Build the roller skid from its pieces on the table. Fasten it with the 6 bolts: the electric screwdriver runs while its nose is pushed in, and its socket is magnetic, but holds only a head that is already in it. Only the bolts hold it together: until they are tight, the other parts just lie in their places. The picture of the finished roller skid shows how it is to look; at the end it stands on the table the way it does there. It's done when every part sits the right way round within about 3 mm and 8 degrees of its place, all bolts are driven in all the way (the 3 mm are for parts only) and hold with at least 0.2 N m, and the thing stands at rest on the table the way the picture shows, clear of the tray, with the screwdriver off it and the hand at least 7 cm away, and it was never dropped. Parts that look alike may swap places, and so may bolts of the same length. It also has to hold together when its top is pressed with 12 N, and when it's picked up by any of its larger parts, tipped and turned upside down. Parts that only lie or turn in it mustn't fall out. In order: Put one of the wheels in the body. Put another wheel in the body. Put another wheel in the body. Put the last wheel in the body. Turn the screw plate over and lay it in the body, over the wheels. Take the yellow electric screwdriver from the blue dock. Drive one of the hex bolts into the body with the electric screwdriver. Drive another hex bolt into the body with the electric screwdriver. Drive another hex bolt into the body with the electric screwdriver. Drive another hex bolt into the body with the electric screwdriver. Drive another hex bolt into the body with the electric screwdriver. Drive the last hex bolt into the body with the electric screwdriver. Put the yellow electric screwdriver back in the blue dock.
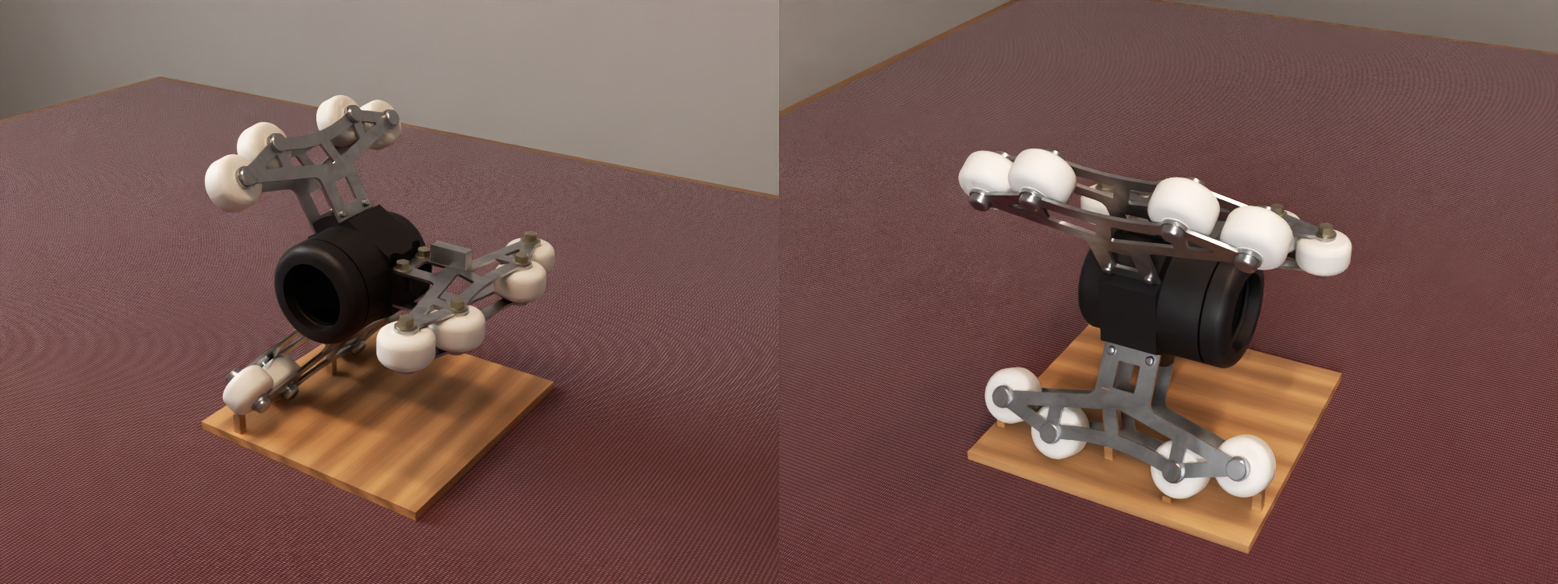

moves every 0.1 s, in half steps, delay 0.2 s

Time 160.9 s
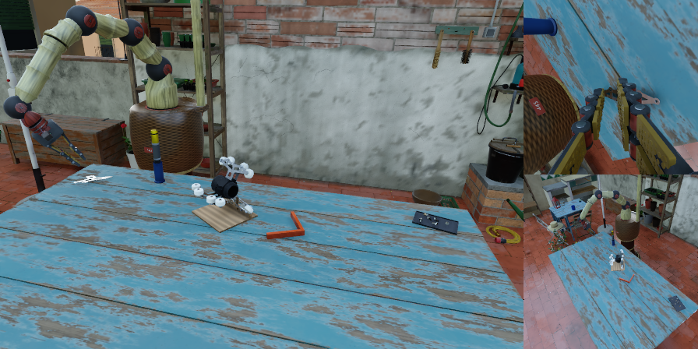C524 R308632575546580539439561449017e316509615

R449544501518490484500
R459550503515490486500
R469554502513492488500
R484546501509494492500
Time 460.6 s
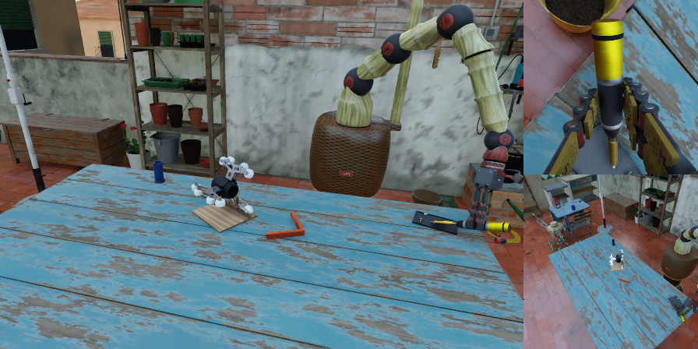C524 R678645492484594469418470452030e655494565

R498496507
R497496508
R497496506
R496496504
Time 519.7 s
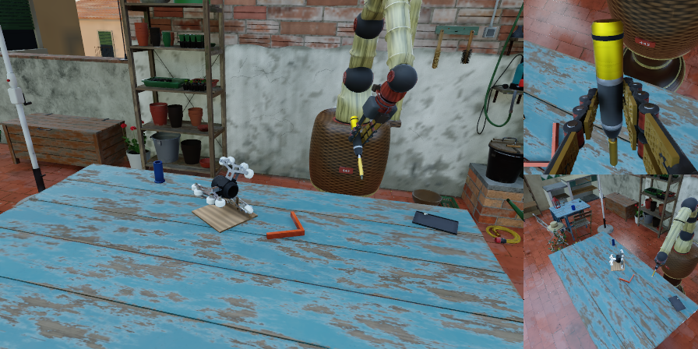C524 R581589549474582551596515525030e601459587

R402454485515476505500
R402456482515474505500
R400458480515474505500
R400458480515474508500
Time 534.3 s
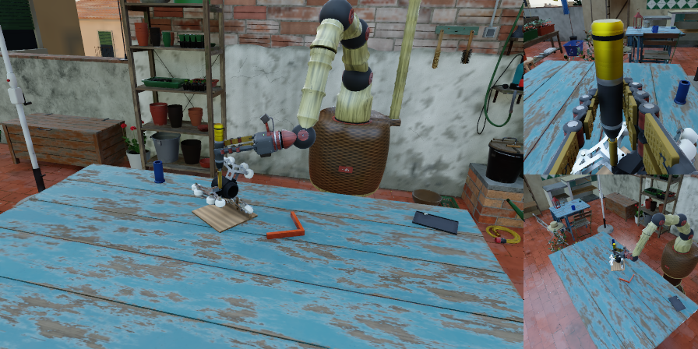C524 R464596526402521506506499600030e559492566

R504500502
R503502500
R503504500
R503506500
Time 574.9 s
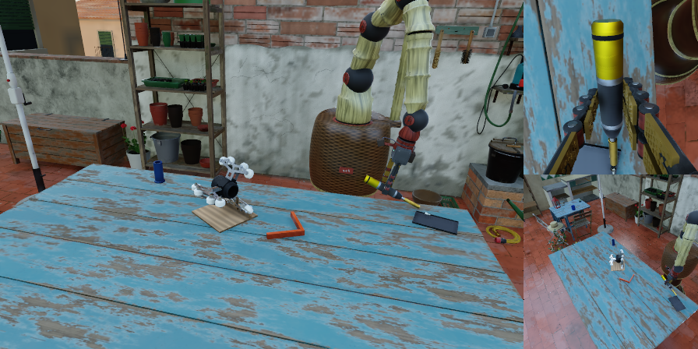C524 R618641549484598509529496596030e622474574

hold
R498496504
hold
hold
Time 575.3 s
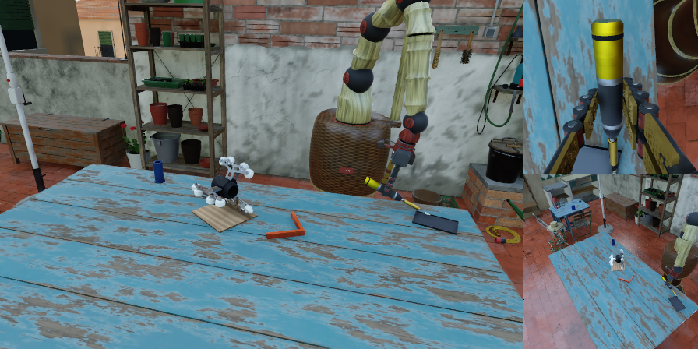C524 R619642549484598509529496596030e622475574

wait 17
R500496500
R503496500
R506498500
R506500500
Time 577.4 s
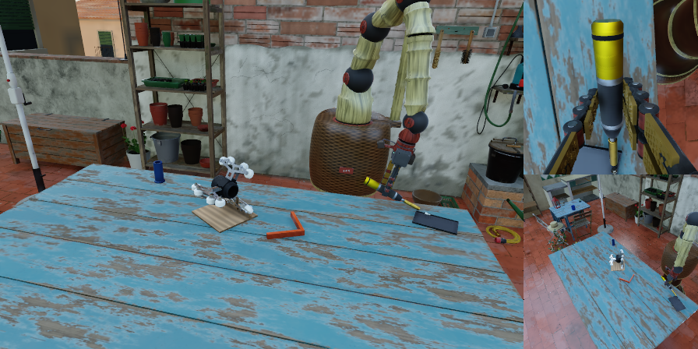C524 R619642548484598509529496596030e622475574

R508500500
R510500499
R510500499
R510500499
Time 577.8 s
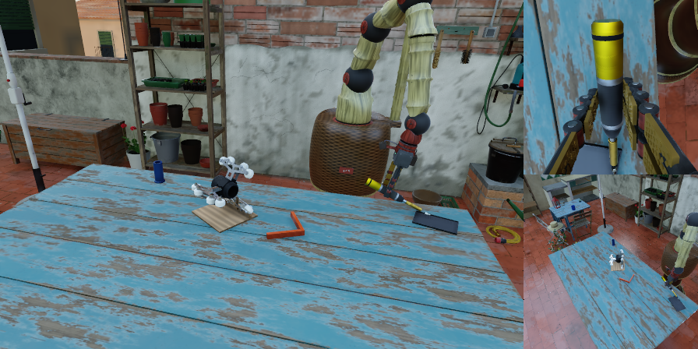C524 R621643548484598509529496596030e623476573

R509498498
R507498499
R507500499
R506500500
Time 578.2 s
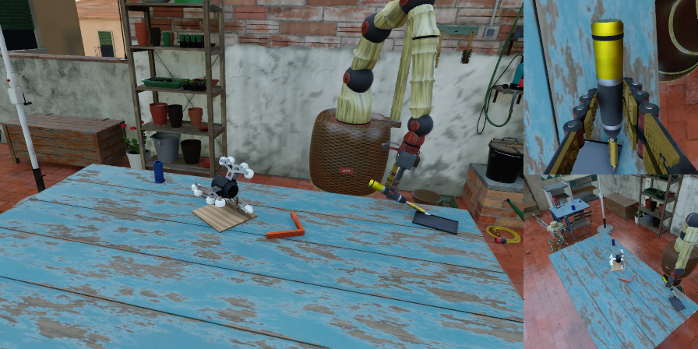C524 R623644547484598509529496596030e625477572

R506498500
R506498500
R504498499
hold
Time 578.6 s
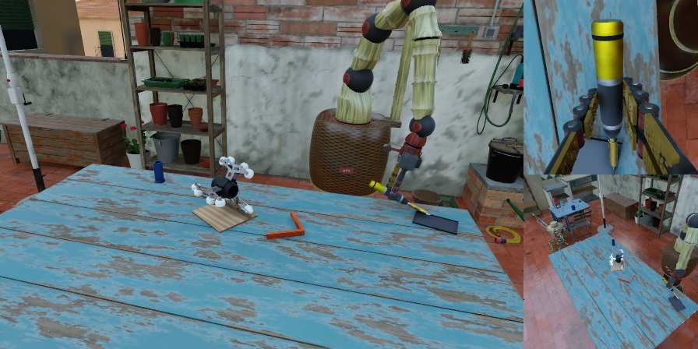C524 R625645547484598509529496596030e626478572

R501496499
R501496499
R503496500
hold
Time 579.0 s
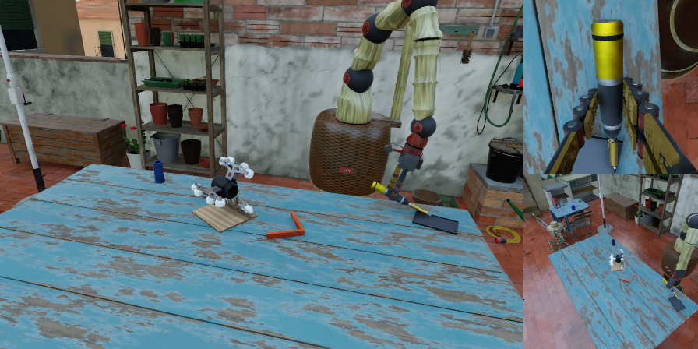C524 R625646546484598509529496596030e627478571

R501496501
R503498500
R503498500
R503498500
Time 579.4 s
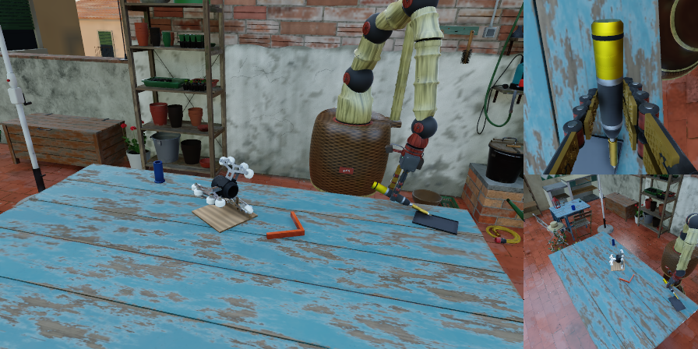C524 R626646546484598509529496596030e627479571

R501496501
R500492503
R500490503
R501492501
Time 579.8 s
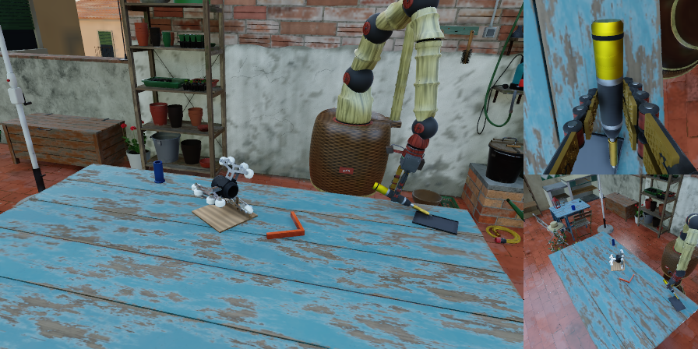C524 R627646546484598509529496596030e627479571

R503496500
R503498500
R503496500
hold
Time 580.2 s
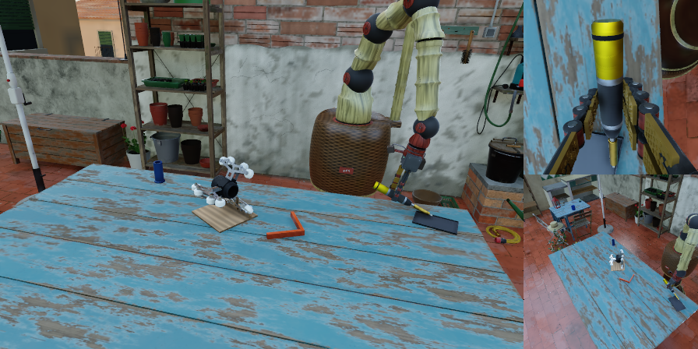C524 R627646545484598509529496596030e628479571

R501496501
R503498500
hold
R500498500
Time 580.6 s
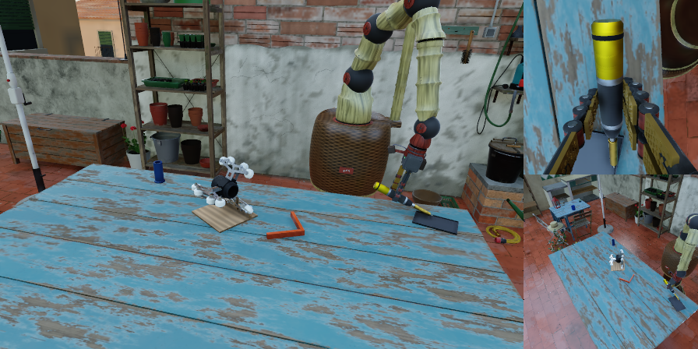C524 R628646545484598509529496596030e628479571

R501498499
R503498497
R501496499
R500490500
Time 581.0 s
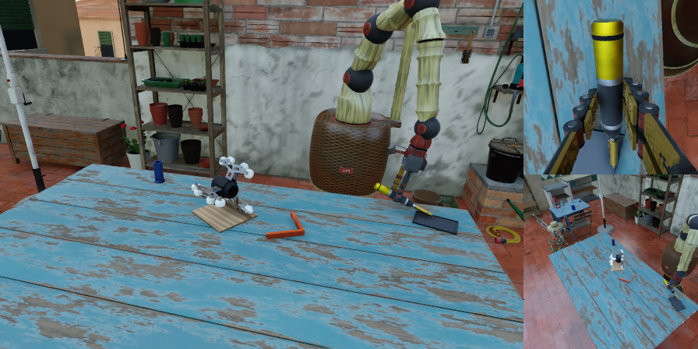C524 R629646544484598509529496596030e628480570

R500482503
R500474503
R497472503
R497474503
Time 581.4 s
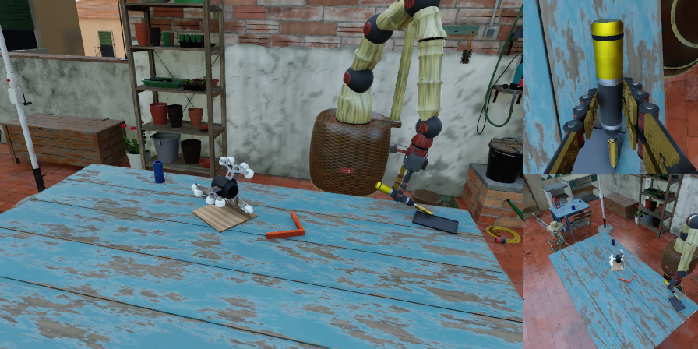C524 R629644544484598509529496596030e628478572

R499482501
hold
R499494501
hold
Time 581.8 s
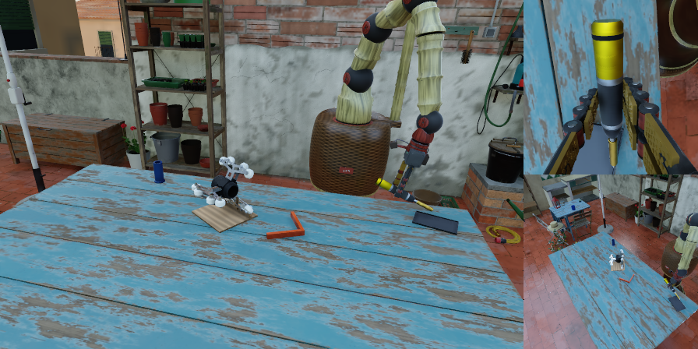C524 R629641544484598509529496596030e627476574

hold
hold
hold
hold
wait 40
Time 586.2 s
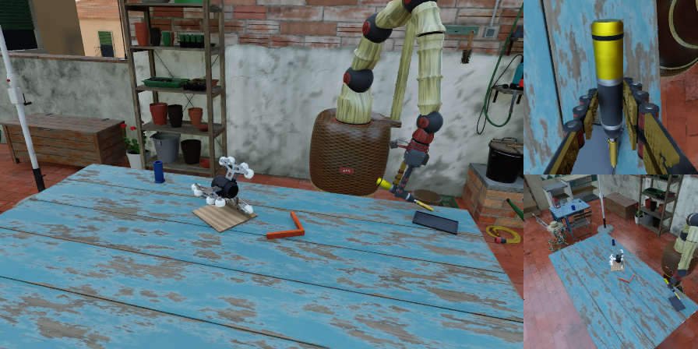C524 R629641544484598509529496596030e627476574

hold
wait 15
R500492503
R499482501
R494470500500498503500
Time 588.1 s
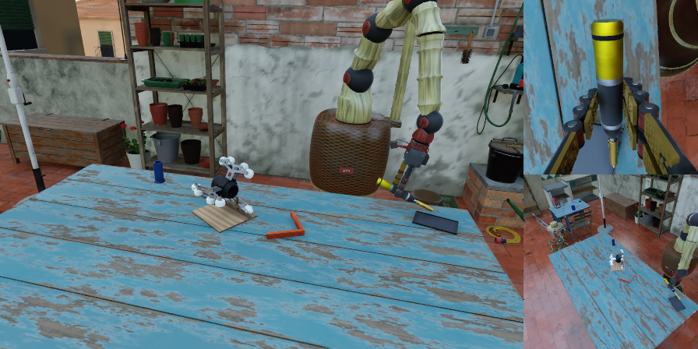C524 R629641544484598509529496596030e627475574

R485448498503498506500
R473430497502496509500
R456420494501494510500
R438418495502494511500
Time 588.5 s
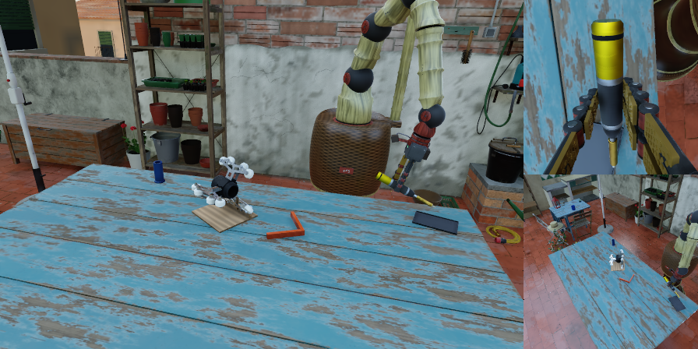C524 R626631543480597509527496596030e625469580

R429420494504494513500
R425426495505494514500
R422430493502494514500
R418432488502494514500
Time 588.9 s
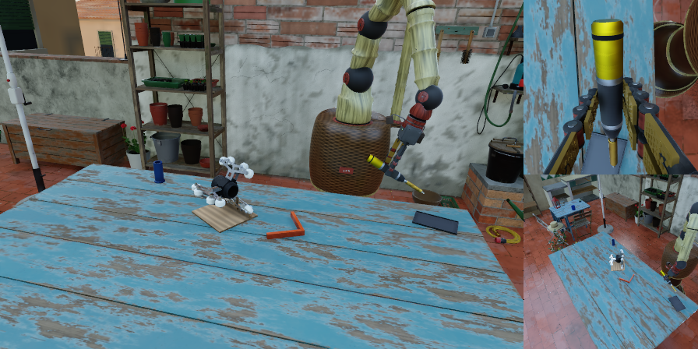C524 R611614542471595510523496597030e617461588

R415434491504492516500
R414436489504492516500
R415440491501494516500
R417442492501494516500
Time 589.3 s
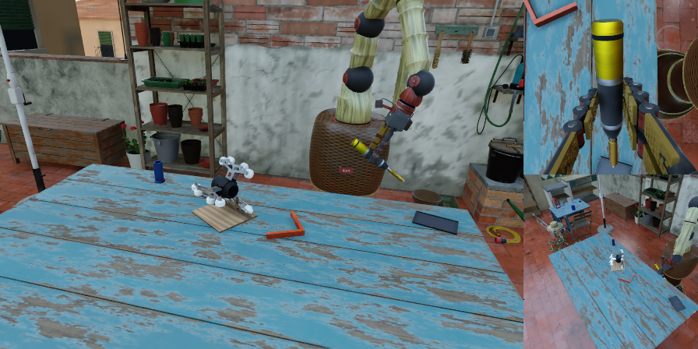C524 R593601539461592511518496598030e611456595

R418444494502492517500
R417444495502490517500
R417446495502492517500
R417448495501492518500
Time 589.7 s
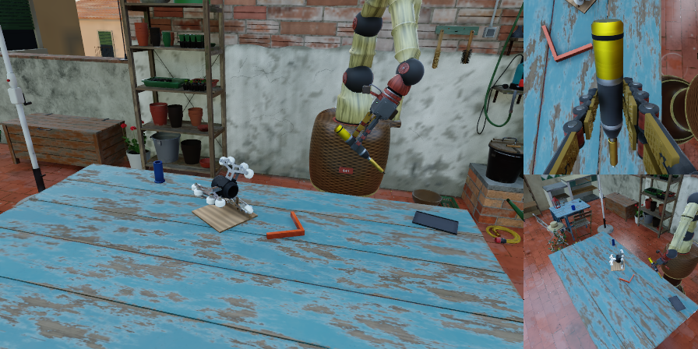C524 R575589537451587509513497599030e606452600

R415450494501492518500
R414450492501492518500
R417452492501492518500
R420454492499490517500
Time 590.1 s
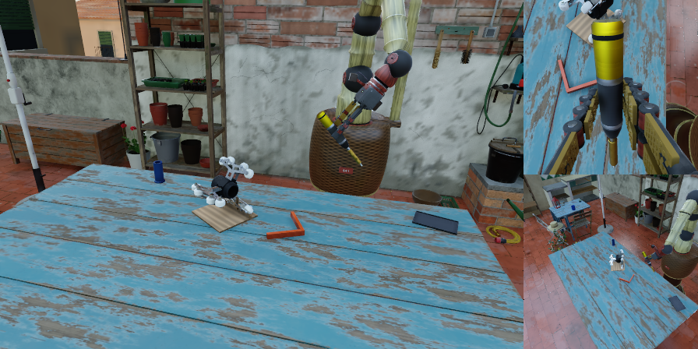C524 R557579535440580507508497600030e602451604

R421456494499490517500
R420458495501490518500
R420460495499490520500
R420464495498492518500
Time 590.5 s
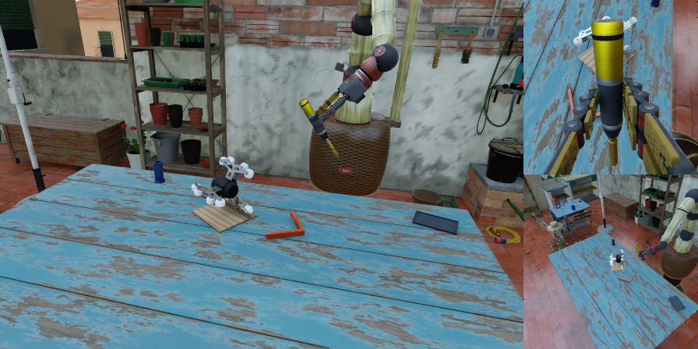C524 R540570533430572503501497600030e599450606

R421466497498492518500
R419468498498490518500
R419470498498490518500
R418472499499492517500
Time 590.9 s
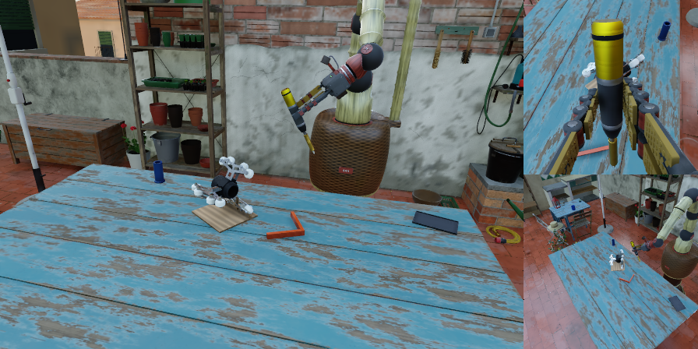C524 R522563532422562497495498600030e595450608

R416476501498492518500
R416480501496490517500
R416486501496490517500
R416490501496492517500
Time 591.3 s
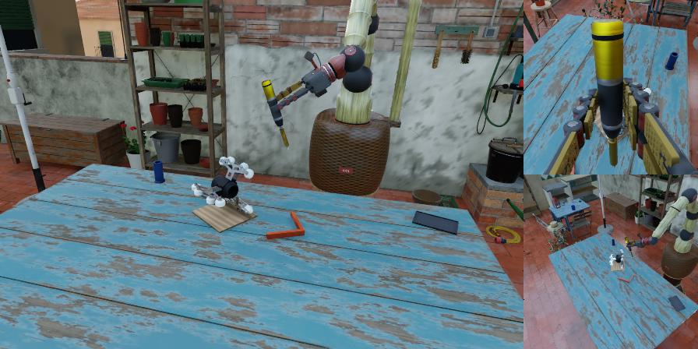C524 R504559531415552491488498599030e591451607

R419498501498492515500
R421504502498492515500
R422510504496492517500
R422516504495490515500
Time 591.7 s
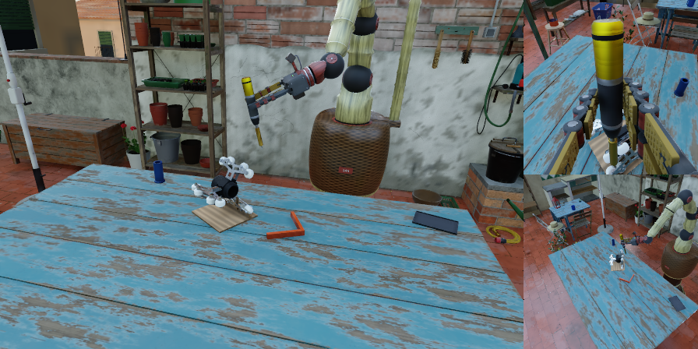C524 R486559530410541485483498598030e583455604

R425526504497492514500
R429536506497492514500
R436550504497492514500e434550455
R446564503497494511500
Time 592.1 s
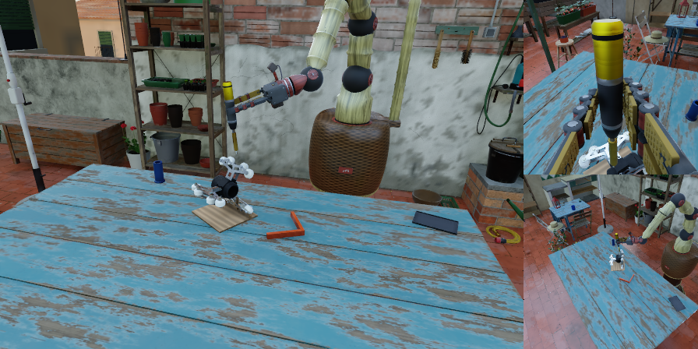C524 R470565531407531478477499597030e573463599

R460578504497494511500
R477586508497494508500
R491570508498496507500
R501550507498498504500
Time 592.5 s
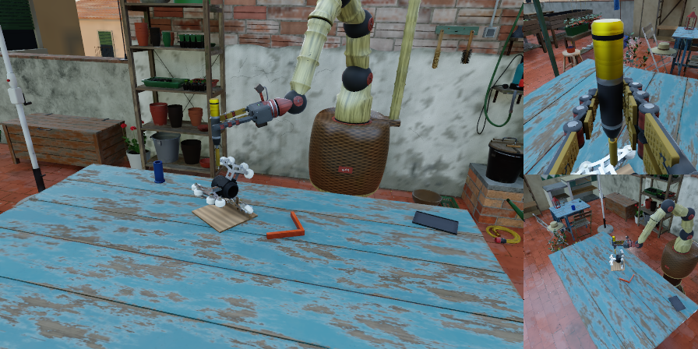C524 R460581531406523473472499596030e560476590

R504532504
R506520503
R503508503
R501504501
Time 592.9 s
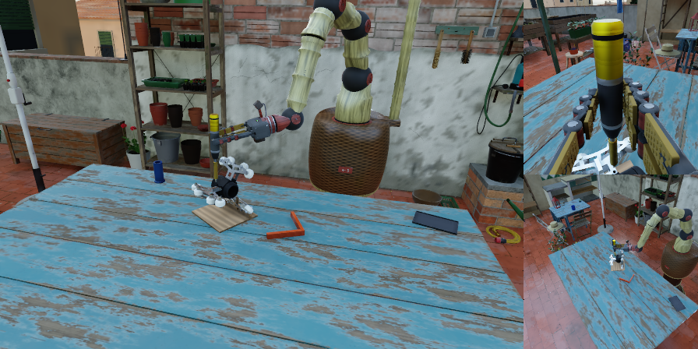C524 R460590531406521472471500596030e556483586

R501502501
R503500500
R503498500
hold
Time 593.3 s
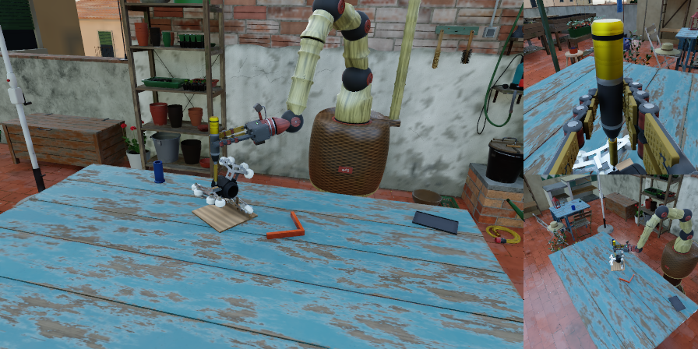C524 R459592531406521472471500596030e555484585

hold
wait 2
R503494503500500503500
hold
hold
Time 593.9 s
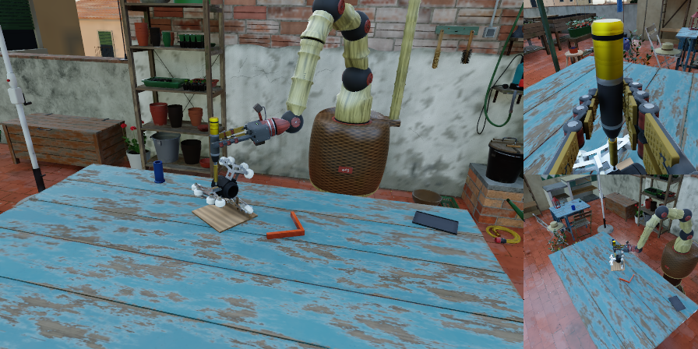C524 R459592531406521472471499596030e555484585

hold
hold
hold
hold
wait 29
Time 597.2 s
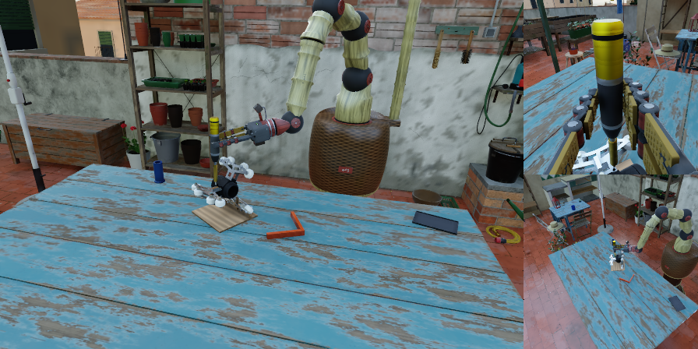C524 R459592531406520472471499596030e555485585

hold
hold
hold
hold
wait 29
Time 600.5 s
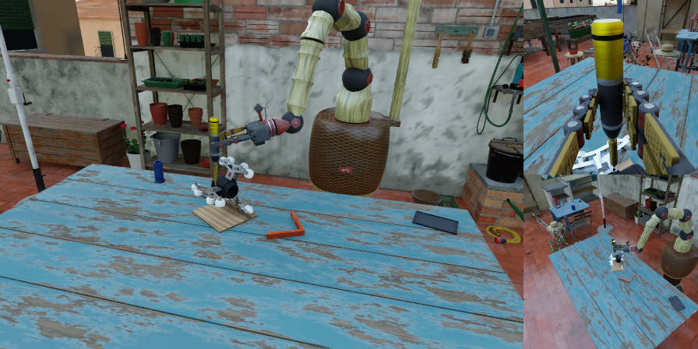C524 R459592531406520472471499596030e555485585

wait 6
R504498502
R504500502
R504502502
R504502502
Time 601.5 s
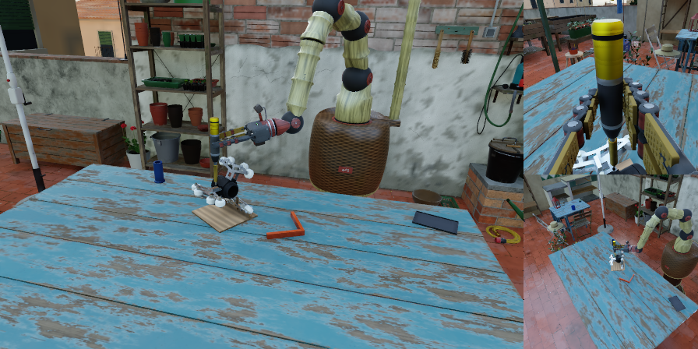C524 R460592531406520472471499596030e555485584

R503500503
R503500503
R503500503
R504500502
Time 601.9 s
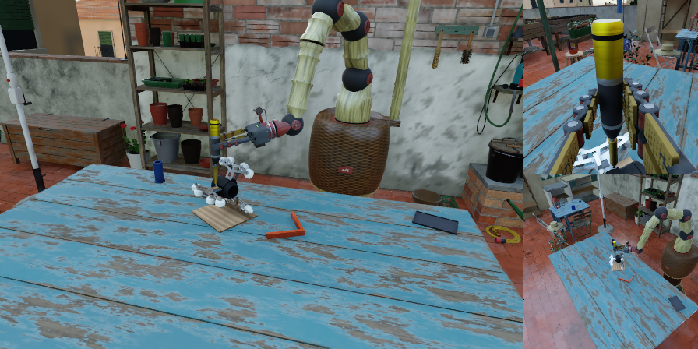C524 R460594531406520472471499596030e554486584

R504500502
R504500502
R503500503
R503500503
